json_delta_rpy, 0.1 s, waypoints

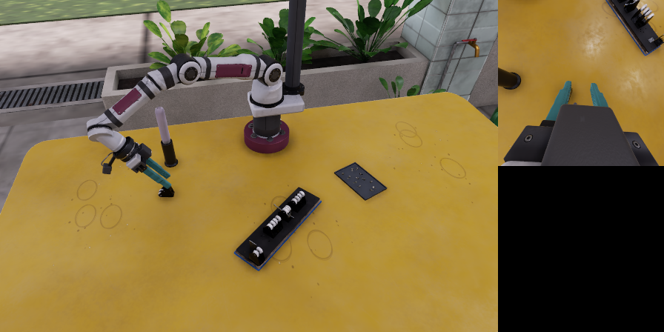R 244 -365 94, 4 57 -82, 99 6 9, 38. Camera 1053 -237 860, -73 11 -68, 18 98 -2

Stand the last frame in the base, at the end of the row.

{"arm": {"position": {"x": -18.1, "y": -17.1, "z": -30.9}, "rotation": {"roll": 1.4, "pitch": 5.2, "yaw": -10.4}}}
